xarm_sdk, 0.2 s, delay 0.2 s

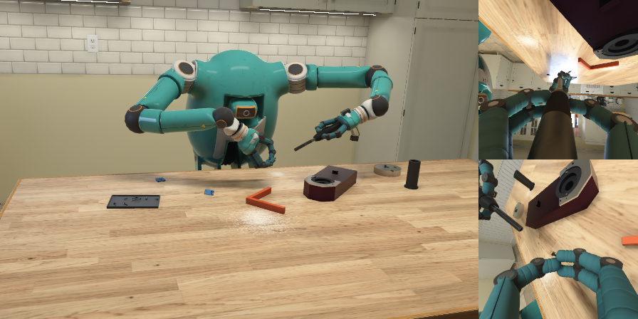R 477 17 86, -1 77 -64, 58 -52 -63, 0, tips 0 -5 128, 12 5 130, -12 5 130. L 471 183 167, -3 -89 -45, 100 -3 -1, 20, tips 0 20 129, 12 -18 131, -12 -16 131. Base. Camera 1914 -505 527, -92 26 -28, 26 97 4
right.set_servo_cartesian([476.9, 17.1, 85.7, -135.7, -26.0, 25.2])
right.set_gripper_position(0)
right.move_thumb(0.0, -4.9, 128.4)
right.move_index(11.5, 5.4, 130.0)
right.move_middle(-11.5, 4.9, 129.9)
left.set_servo_cartesian([471.2, 183.1, 166.6, -178.9, 63.5, 89.5])
left.set_gripper_position(137)
left.move_thumb(0.0, 20.5, 128.7)
left.move_index(11.5, -17.6, 130.6)
left.move_middle(-11.5, -16.3, 130.6)
base.move(0.0, 0.0, 0.0)

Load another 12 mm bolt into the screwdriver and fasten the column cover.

right.set_servo_cartesian([467.1, 55.2, 88.8, -132.1, -30.7, 24.5])
right.move_thumb(0.0, -4.1, 128.0)
right.move_index(11.5, 5.8, 130.0)
right.move_middle(-11.5, 3.3, 128.8)
left.set_servo_cartesian([471.2, 183.4, 166.9, -178.9, 63.4, 89.5])
left.set_gripper_position(36)
left.move_thumb(0.0, 6.9, 121.6)
left.move_index(11.5, -5.2, 123.9)
left.move_middle(-11.5, -4.4, 124.5)
base.move(0.0, -0.1, 0.0)
